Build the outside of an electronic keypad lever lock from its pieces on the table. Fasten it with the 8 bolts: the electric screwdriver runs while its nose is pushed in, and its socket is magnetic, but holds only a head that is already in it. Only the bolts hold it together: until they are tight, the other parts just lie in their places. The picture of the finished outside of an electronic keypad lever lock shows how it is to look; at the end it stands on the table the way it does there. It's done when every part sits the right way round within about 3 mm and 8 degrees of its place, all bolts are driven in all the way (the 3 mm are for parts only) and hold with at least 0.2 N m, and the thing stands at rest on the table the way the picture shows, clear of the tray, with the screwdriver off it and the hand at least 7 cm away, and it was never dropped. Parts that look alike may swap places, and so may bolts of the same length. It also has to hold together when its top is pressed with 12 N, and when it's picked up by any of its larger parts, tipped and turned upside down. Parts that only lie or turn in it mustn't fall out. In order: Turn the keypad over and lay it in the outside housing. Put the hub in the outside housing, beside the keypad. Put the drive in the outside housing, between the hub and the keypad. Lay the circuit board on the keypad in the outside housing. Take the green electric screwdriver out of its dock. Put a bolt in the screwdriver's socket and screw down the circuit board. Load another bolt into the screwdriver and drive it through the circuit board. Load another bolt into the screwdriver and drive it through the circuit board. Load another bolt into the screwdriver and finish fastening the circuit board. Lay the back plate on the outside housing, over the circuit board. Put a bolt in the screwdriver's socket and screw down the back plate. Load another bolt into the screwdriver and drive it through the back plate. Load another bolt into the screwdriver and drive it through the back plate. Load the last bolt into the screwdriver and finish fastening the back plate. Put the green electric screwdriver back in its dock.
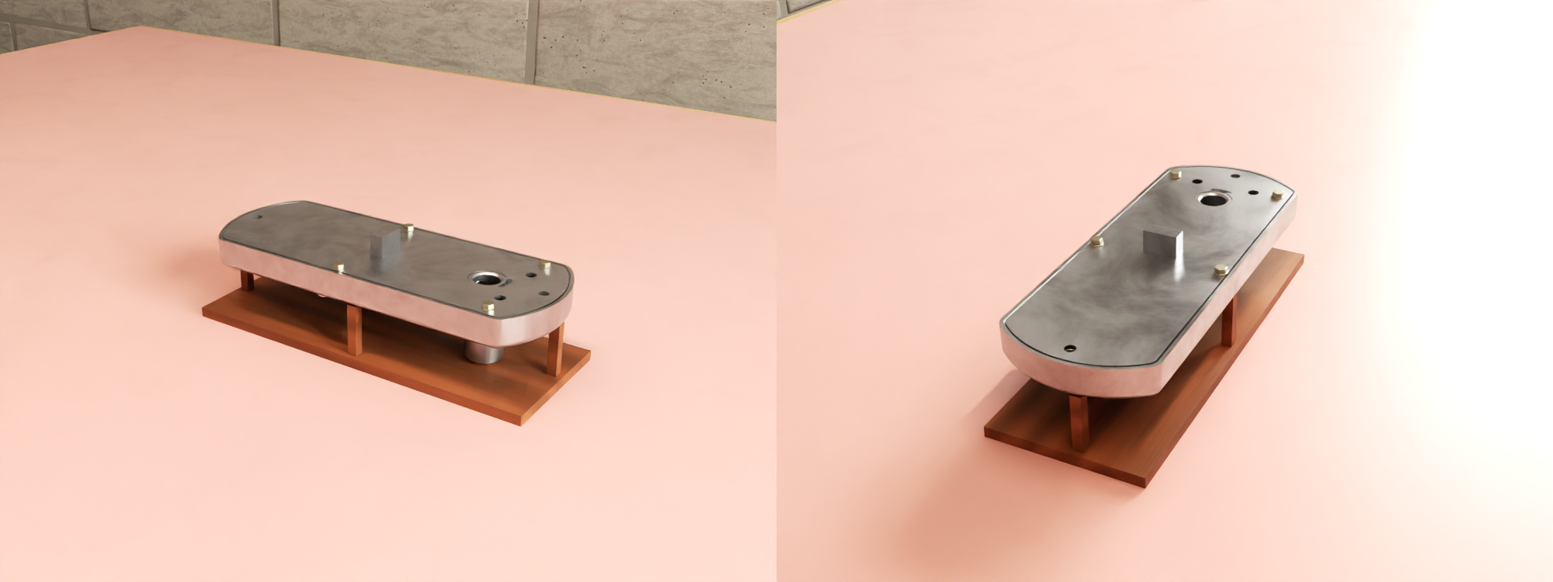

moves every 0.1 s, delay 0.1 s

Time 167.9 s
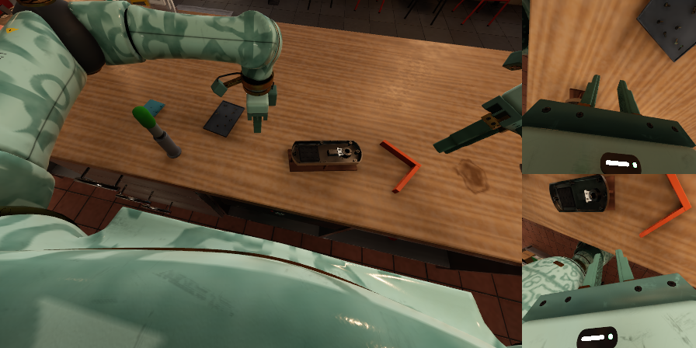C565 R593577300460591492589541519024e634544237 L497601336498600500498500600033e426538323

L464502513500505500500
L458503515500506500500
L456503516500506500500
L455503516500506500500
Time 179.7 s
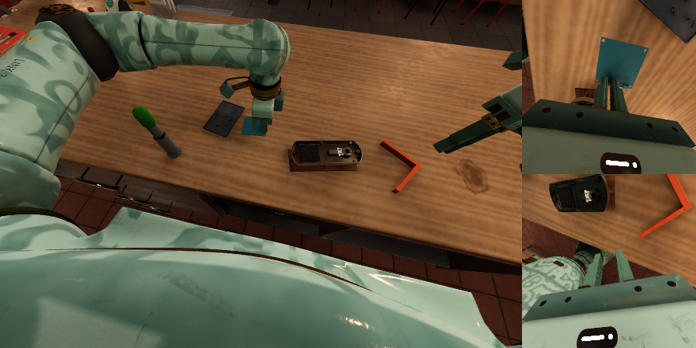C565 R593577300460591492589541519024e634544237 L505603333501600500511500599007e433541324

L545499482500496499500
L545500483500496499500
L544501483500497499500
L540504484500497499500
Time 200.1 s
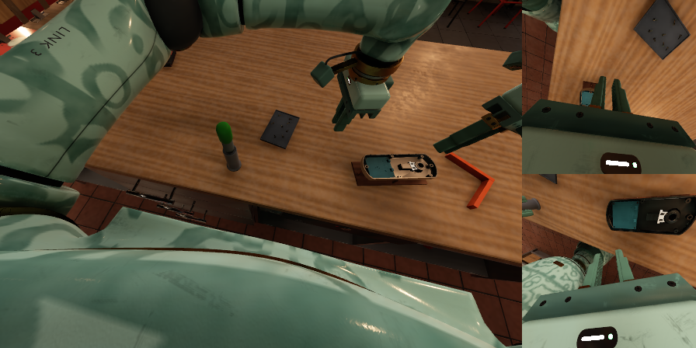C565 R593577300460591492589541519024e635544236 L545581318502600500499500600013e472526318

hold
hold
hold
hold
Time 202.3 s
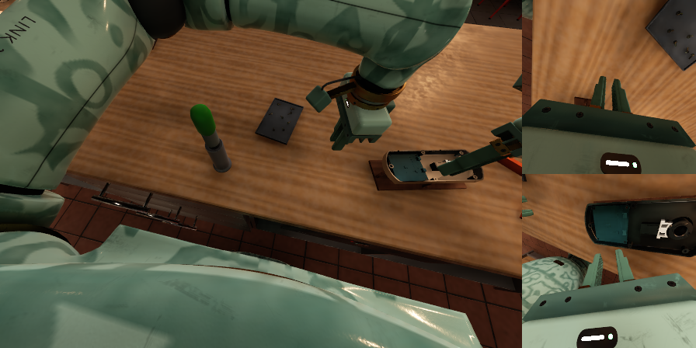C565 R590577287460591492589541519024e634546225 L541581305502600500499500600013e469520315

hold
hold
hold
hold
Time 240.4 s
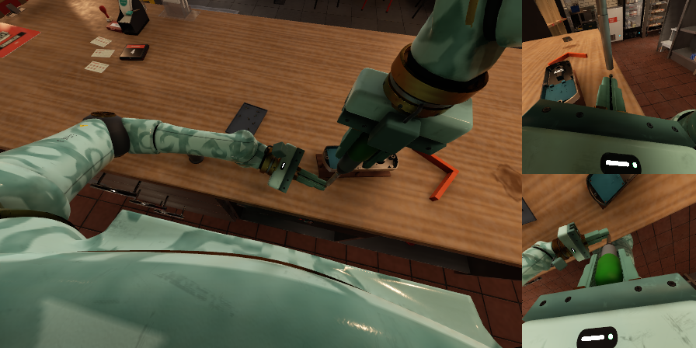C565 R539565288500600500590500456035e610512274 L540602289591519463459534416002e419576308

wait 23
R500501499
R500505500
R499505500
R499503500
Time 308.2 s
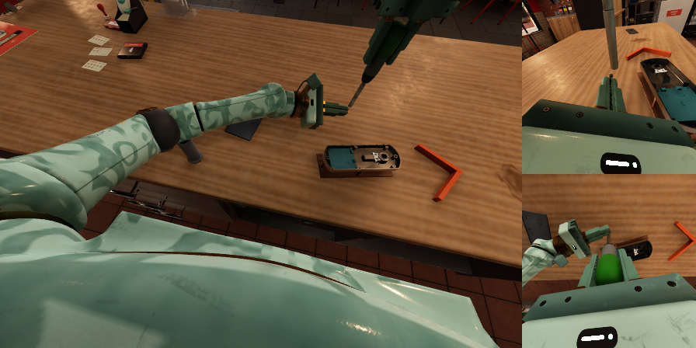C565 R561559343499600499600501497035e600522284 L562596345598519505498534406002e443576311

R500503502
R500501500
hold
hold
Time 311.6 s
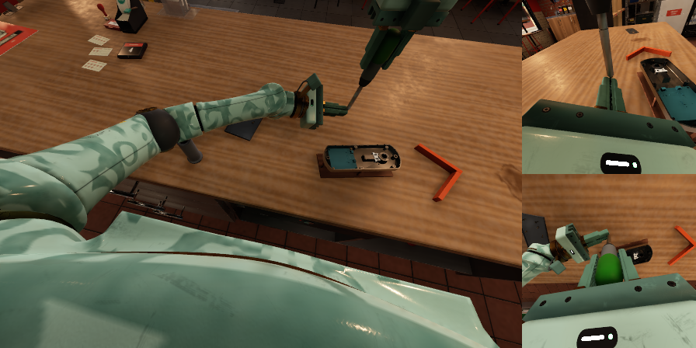C565 R562563344499600499600501498035e599525285 L562597345598519505498534406002e443576311

hold
R500500497 L500498499495500499500
L500498498488500500500
L499498498485500500500
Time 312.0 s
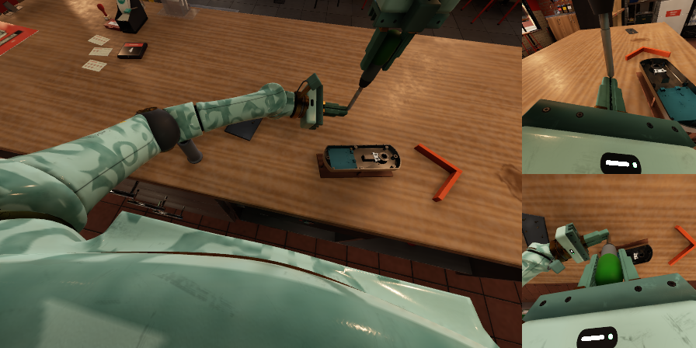C565 R562563343499600500600501497035e600525284 L562597345598519504497531405002e444576311

R499499499 L499498498485500500500
R500500499499508500500 L500498497485500500500
R500500499499520499500 L500498497486500500500
R500500500499530500500 L500498498490500500500
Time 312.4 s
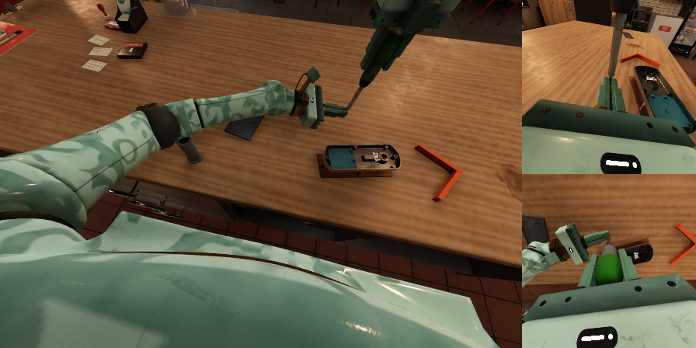C565 R562563343499600500600501492035e600525284 L562597344598520499497509400002e444574312

R500499500500537500500
R500500499500540500500
R500500499500540500500
R499499499500533499500
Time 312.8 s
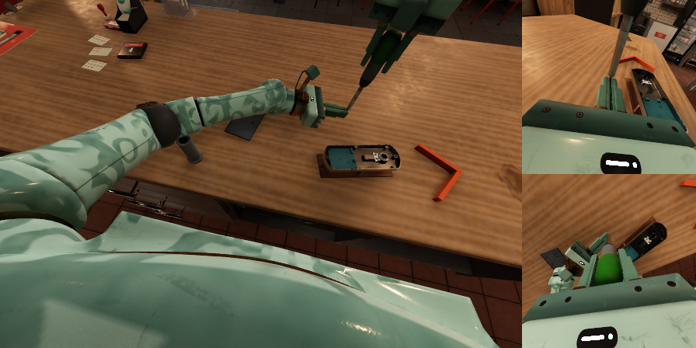C565 R562563344499600500586501449035e600520283 L562597344598521497497500400002e444574312

R499499499500523500500
R500499499500502500500
R500499499500479500500
R499500499500465500500
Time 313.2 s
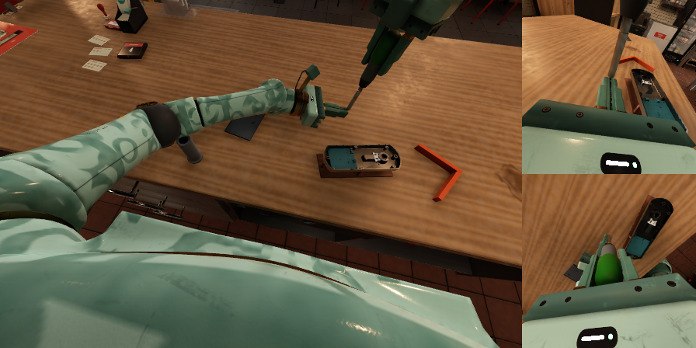C565 R562563344499600500557500418035e600518283 L562597344598520497497500400001e444574312

R499500499500461500500
R499500499500462500500
R500500500500466500500
R500500500500478500500
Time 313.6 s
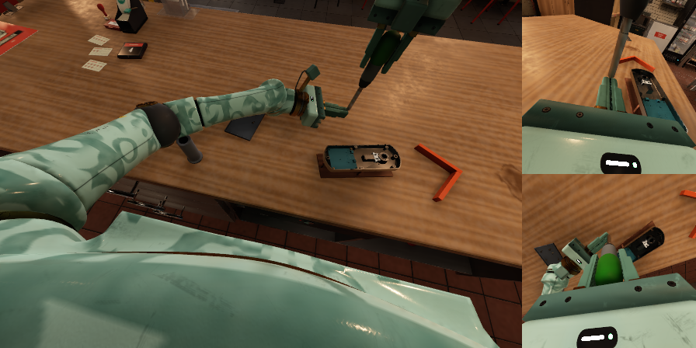C565 R562563344500600500593500464035e600523284 L562597343598521497497500400002e444574313

R500500499500492500500 L500499499500500499500
hold
R500499499500500500500
hold
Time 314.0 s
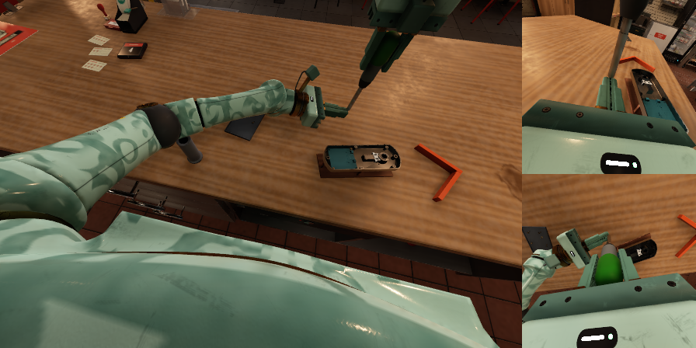C565 R562563344500600500599500483035e600525284 L562597344598520497497500400001e444574312

hold
L499499499500500500514
L499499499500500500509
R499498499
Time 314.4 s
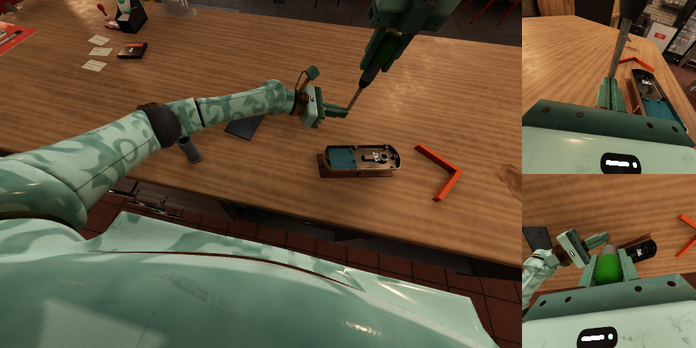C565 R562563344500600499599500484035e600525284 L562597343598520497497500400002e444574312

hold
R500497499
R500495499
R500493499
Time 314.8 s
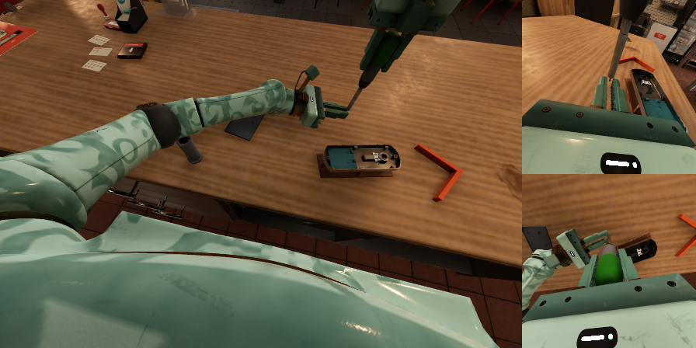C565 R562563344500600499599500483035e600524284 L562597343598520497497500400009e444574312

R500491499
R500489500
R500491500
R500494499
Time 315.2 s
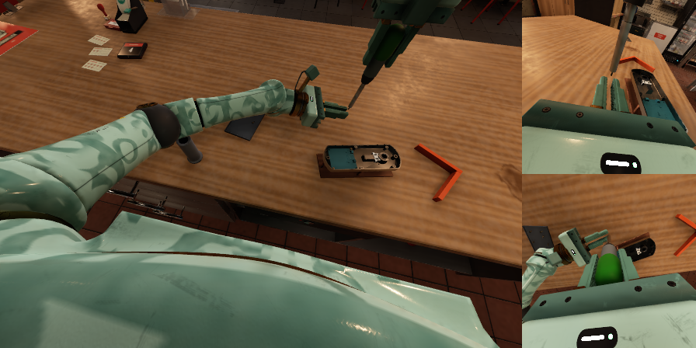C565 R562560344500600500599500483035e599522284 L562597343598520497497500400009e444574312

R499496499
hold
hold
hold
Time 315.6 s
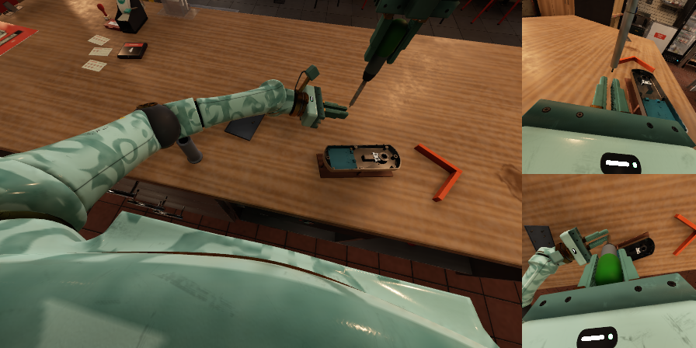C565 R562559344500600499599500483035e599521284 L562597343598520497497500400009e444574312

hold
hold
hold
hold
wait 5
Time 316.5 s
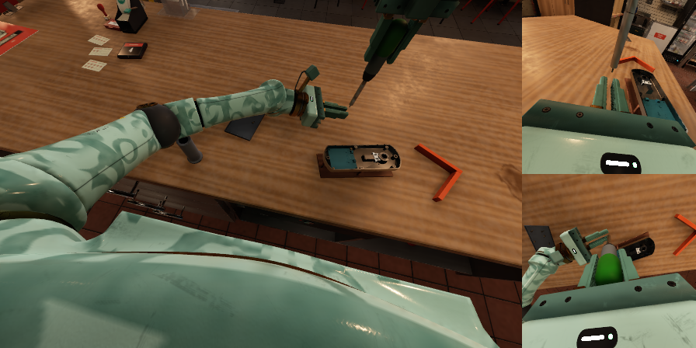C565 R562559344500600499599500483035e599521284 L562597343598520497497500400009e444574312

hold
R500498498
R501497494 L496499500
R501497488 L491499500501500500500
R502499479500498500500 L485499499503503502500
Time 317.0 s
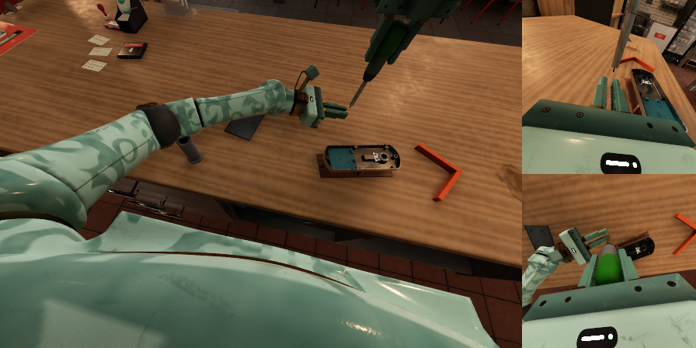C565 R562559343500600500599500483035e600521284 L562597343598520497497500400009e444574312

R503502469500496500500 L479500499505506503500
R505508461500494500500 L474501500509511505500
R506512457499493500500 L472503501514517508500
R506513456499493501500 L473505502517521510500
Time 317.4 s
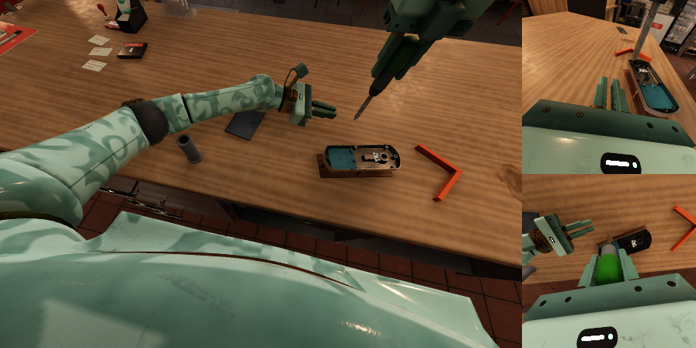C565 R563560333500600501599500488035e610522277 L554597344597524492490506401009e437572314

R505514457499492501500 L473506502518523511500
R505515461499493500500 L472507501519523512500
R504515469499495500500 L471508502519523512500
R502515479 L470508504519524512500
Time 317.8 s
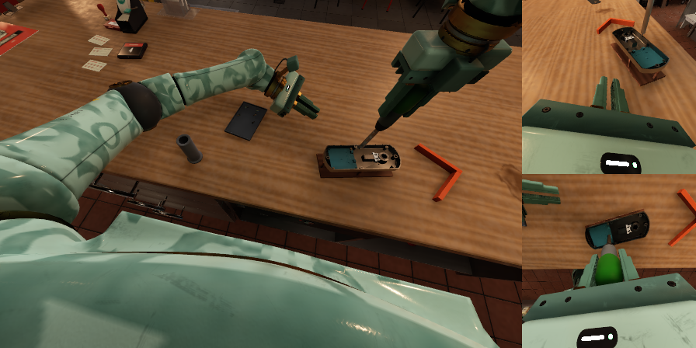C565 R566567312500600501600500500035e620527266 L540600345584546470454529416009e437564317

R501515487499499500500 L470507504519524512500
R500511492 L470507504519523512500
R500507496 L470507505520523512500
R500503498 L470507506520524512500
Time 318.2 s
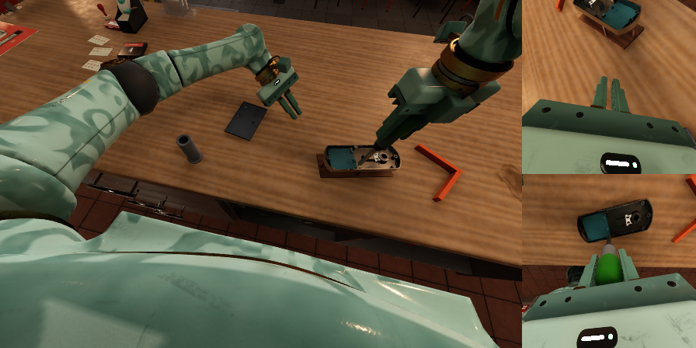C565 R566574305499600499600501503035e623531262 L527603346561569461423538448009e439556320

L469507507519524513500
L469506507519524513500e498483504
R499499499 L470506507519523512500
L470506508519523512500
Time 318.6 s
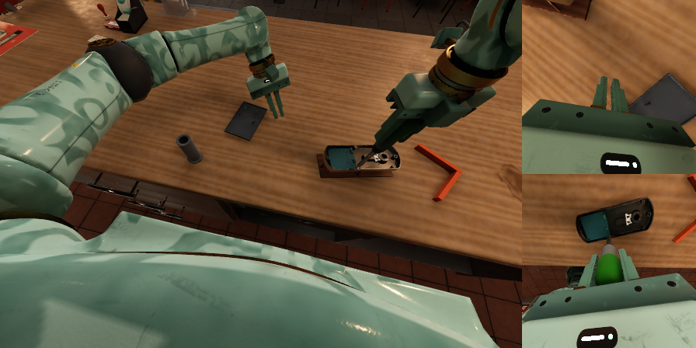C565 R567575305499600499600501503035e623532262 L513607349533589468406531490009e439550322

L470505509519523512500
L473505509518521511500
L476506508516519509500
L482508506512514507500
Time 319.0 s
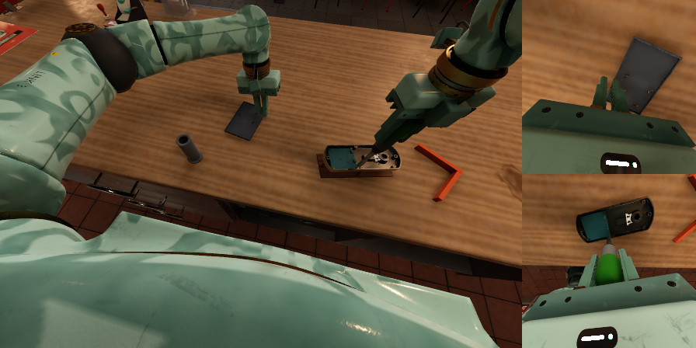C565 R566575305499600499600501503035e623532262 L500609353508599488405512530009e434546323

L489510504508509505500
L495511502
L498509500501501501500
L499505499
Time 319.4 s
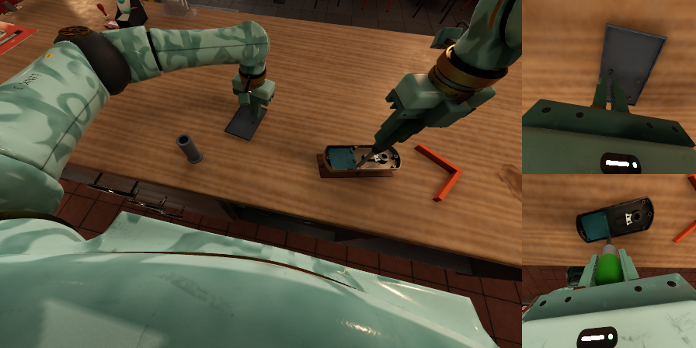C565 R566575305499600499600501503035e623532262 L495614356500600500410500545009e431547322

hold
L500500499
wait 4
L500499500
hold
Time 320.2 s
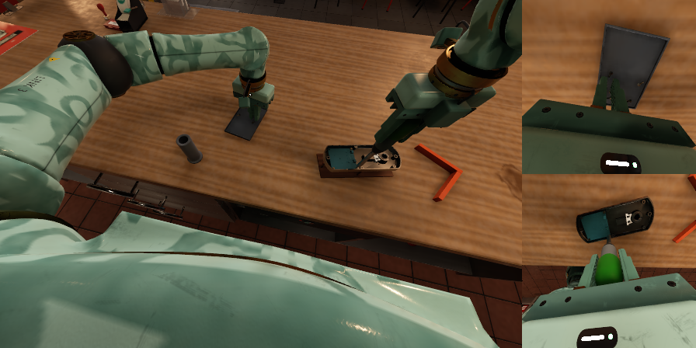C565 R566575305499600499600501503035e623532262 L495615355500600500411500545009e432548322

hold
hold
hold
hold
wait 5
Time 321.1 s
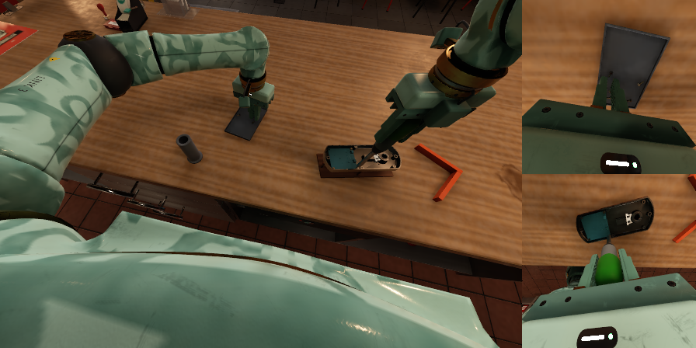C565 R566575305499600499600501503035e623532262 L495615356500600500411500545009e432548322

hold
hold
hold
hold
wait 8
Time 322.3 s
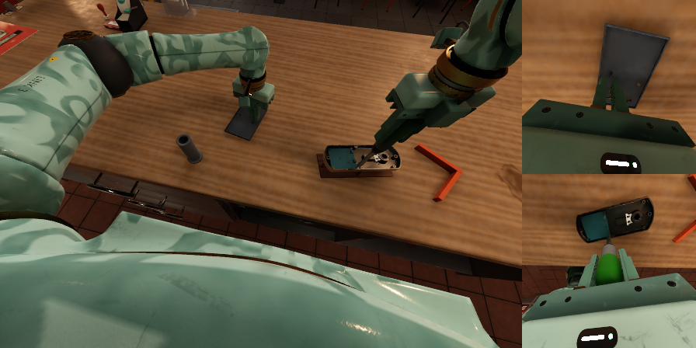C565 R566575305499600499600501503035e623532262 L495615356500600500411500545009e432548322

hold
hold
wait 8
R500499499 L500501499500499500500
R500500499 L500503500500498500500
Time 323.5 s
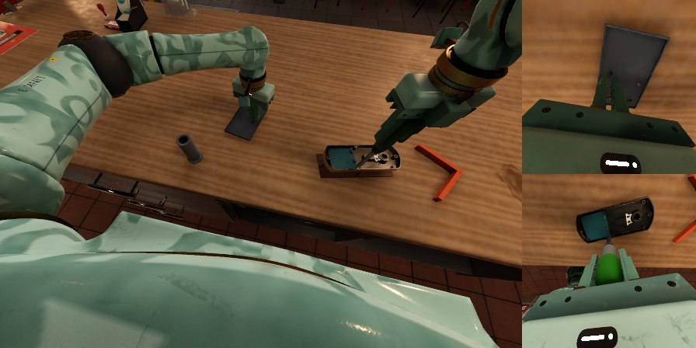C565 R566575305499600499600501503035e623532262 L495615356500600500411500545009e432548322

R499501499500500499500 L500504500500498500500
L500505500500498500500
R500500500 L500505499
R500500500 L500504499
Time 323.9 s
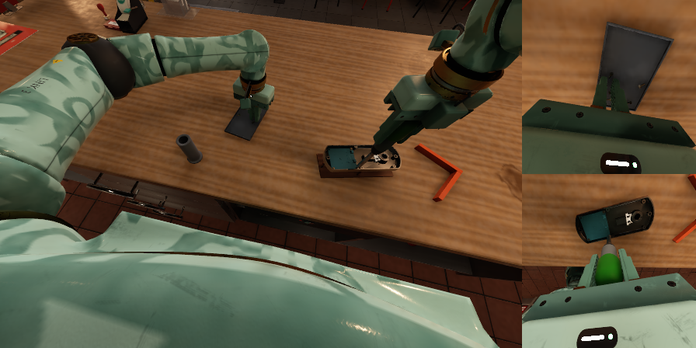C565 R566576305500600499600500503035e623532262 L495617356500600500409500542009e432549322

R500500499 L500503499
R500500499 L499502499500500500491
R500501499
hold
